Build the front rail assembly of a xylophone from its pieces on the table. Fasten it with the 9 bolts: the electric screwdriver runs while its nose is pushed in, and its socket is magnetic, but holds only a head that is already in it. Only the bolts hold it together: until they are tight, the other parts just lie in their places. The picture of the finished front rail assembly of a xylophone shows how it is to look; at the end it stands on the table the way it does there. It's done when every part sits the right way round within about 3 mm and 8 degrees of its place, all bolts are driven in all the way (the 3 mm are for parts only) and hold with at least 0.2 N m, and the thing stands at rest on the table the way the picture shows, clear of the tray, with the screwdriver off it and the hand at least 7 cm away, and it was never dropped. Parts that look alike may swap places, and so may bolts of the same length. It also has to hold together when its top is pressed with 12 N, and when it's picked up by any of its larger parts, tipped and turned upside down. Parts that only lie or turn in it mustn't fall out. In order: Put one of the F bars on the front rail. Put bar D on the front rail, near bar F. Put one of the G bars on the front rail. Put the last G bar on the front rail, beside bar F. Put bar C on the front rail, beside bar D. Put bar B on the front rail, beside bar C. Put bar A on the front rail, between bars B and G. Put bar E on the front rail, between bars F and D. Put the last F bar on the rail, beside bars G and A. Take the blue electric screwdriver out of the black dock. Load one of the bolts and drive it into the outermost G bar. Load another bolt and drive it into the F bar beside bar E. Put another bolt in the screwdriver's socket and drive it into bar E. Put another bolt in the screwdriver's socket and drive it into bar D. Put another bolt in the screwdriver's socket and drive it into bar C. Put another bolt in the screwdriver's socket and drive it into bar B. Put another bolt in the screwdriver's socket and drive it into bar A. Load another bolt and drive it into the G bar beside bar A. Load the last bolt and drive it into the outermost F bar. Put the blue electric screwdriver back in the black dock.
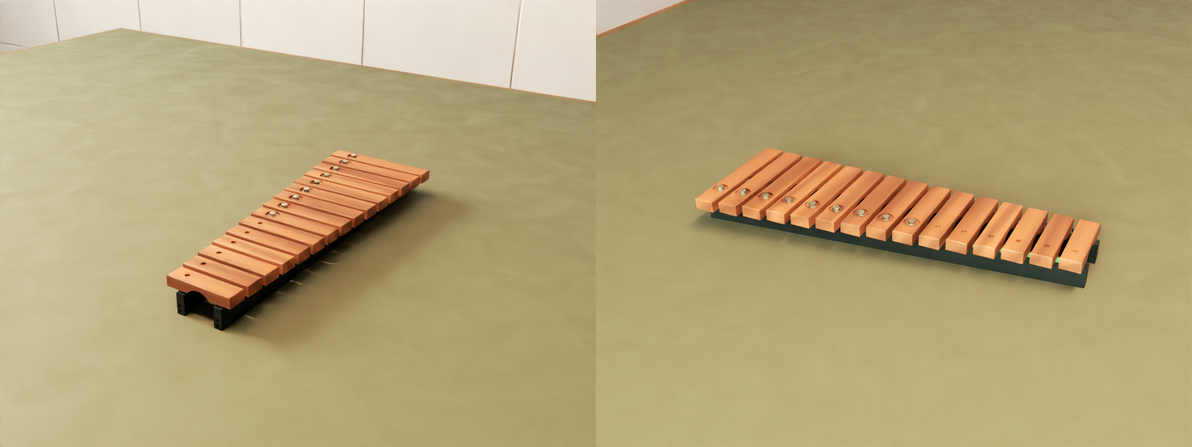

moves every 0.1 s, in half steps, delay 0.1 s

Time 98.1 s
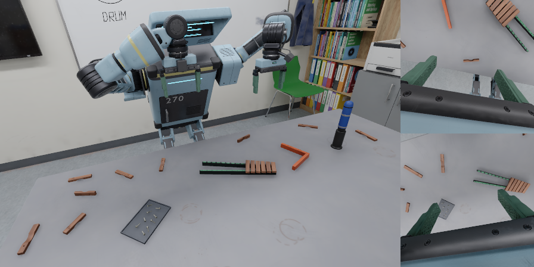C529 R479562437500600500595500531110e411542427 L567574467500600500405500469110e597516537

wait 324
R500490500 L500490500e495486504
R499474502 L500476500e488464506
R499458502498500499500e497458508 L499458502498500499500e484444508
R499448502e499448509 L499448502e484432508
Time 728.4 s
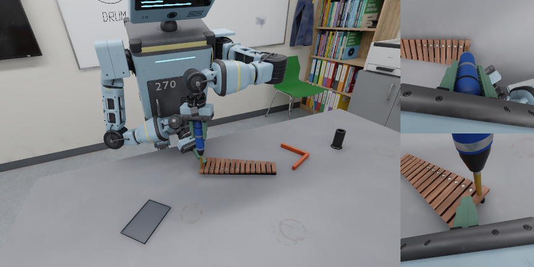C529 R495637431550558436421500439000e392621471 L492602424500600500404500529034e564548451

hold
hold
hold
hold
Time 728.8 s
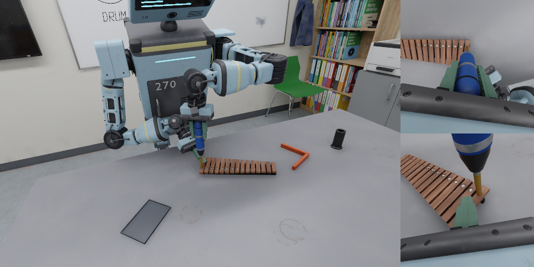C529 R495637431550558436421500439000e392621471 L492602424500600500404500529034e564548451

L500510500
hold
hold
hold
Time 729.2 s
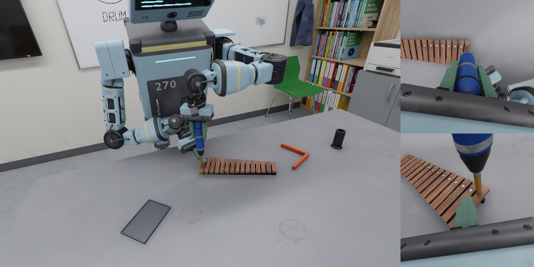C529 R495637431550558436421500439000e392621471 L492602424500600500404500529034e564548451

L502510501
hold
hold
hold
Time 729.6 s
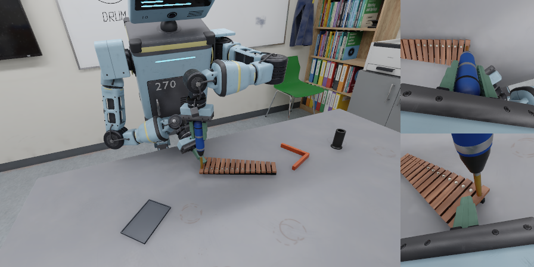C529 R495637431550558436421500439000e392621471 L492602424500600500404500529034e564548451

L500510500
hold
hold
hold
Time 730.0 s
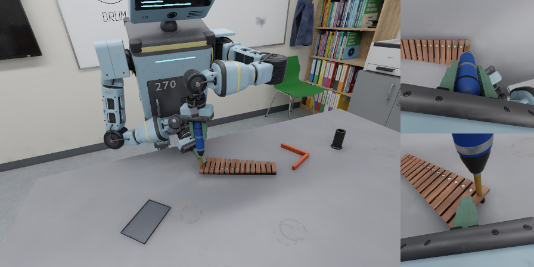C529 R495637431550558436421500439000e392621471 L492602424500600500404500529034e564548451

L502510501
hold
hold
L500510500
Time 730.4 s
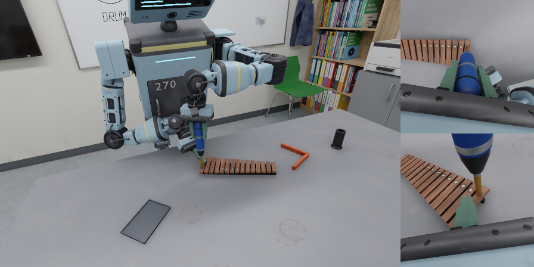C529 R495637431550558436421500439000e392621471 L492602424500600500404500529034e564548451

hold
hold
L502510501
hold
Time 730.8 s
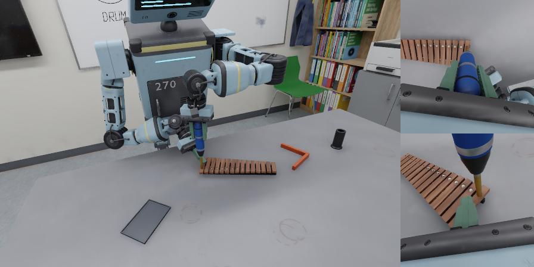C529 R495637431550558436421500439000e392621471 L492603424500600500404500529034e564548451

hold
L500510500
hold
hold
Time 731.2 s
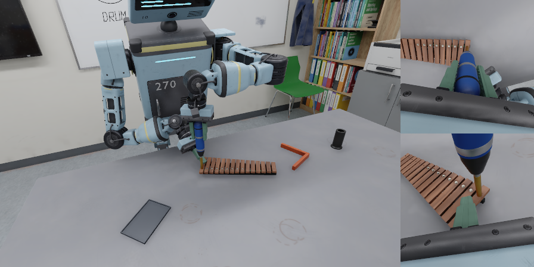C529 R495637431550558436421500439000e392621471 L492603424500600500404500528034e564549451

hold
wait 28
L502508501
L502506501
L502500501
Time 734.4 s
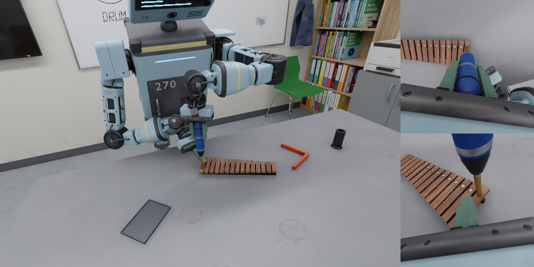C529 R495637431550558436421500439000e392621471 L492603424500600500404500529034e564549451

L500494500
L500490500
L500484500
L502472501
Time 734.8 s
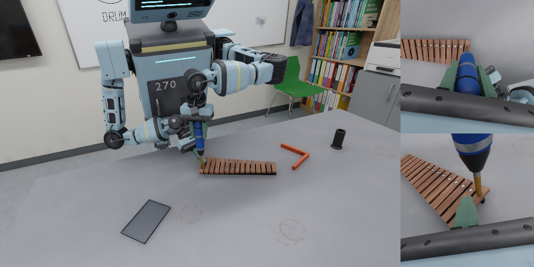C529 R495637431550558436421500439000e392621471 L492601424500600500404500529034e564548451

R497508500 L500462500
R497498500502500501500 L498456499
R498484499500498500514 L501448498
R499462494492494494507 L507446500
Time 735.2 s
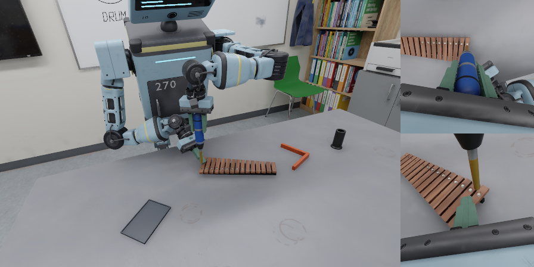C529 R495635431550558436421500438000e392621470 L492592424500600501404500529034e564543451

R497444490485490487511 L515450503
R493426485475482480500 L534454507e530470517
R491412479467474474513 L556460511
R489404477462468470500 L580464516
